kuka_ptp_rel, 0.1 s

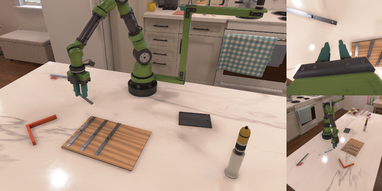R joints 54 16 18 120 -22 50 -40, 275 -221 88, 1 -4 -100, 6 100 -4, 31. Camera 988 351 632, -79 -28 -54, -33 95 -1

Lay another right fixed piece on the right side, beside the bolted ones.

PTP_REL {A1 0.18, A2 0.55, A3 -4.05, A4 0.44, A5 1.98, A6 -0.99, A7 -0.63}
